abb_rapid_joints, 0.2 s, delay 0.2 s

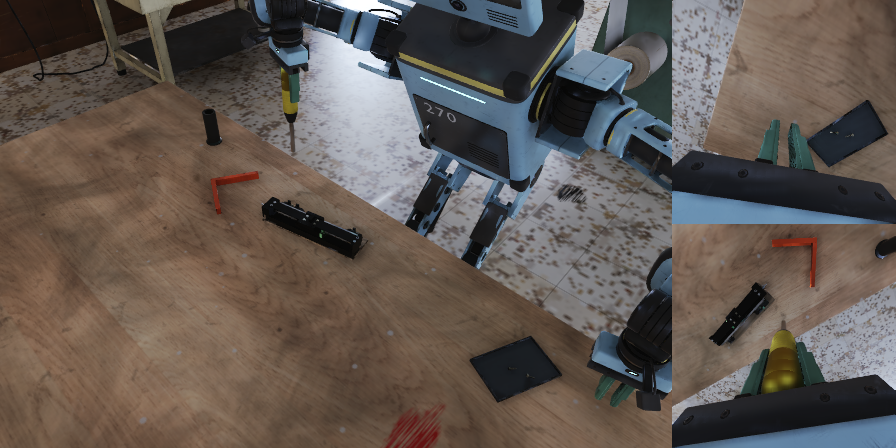R joints 145 63 -87 120 -66 106 82, 398 -290 303, 0 0 -100, -35 -94 0, 35. L joints 118 76 -95 83 90 -83 -161, 487 559 91, 0 0 -100, 20 -98 0, 14. Torso joints 368. Base. Camera 1111 500 879, -54 -49 -68, -67 74 1
T_ROB_R: MoveAbsJ [144.9,62.6,-86.7,120.4,-66.5,105.7,81.7], vmax, fine, tool0;
T_ROB_R: g_MoveTo 34.6;
T_ROB_L: MoveAbsJ [118.3,76.1,-95.0,83.2,90.3,-83.3,-161.4], vmax, fine, tool0;
T_ROB_L: g_MoveTo 13.8;
Set_torso [368.2];
Set_base [0.0,0.0,0.0];

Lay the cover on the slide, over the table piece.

T_ROB_R: MoveAbsJ [145.0,62.6,-86.6,120.3,-66.3,105.8,81.7], vmax, fine, tool0;
T_ROB_R: g_MoveTo 25.1;
T_ROB_L: MoveAbsJ [118.4,76.1,-95.0,83.3,90.3,-83.3,-161.3], vmax, fine, tool0;
Set_base [0.0,5.9,0.0];
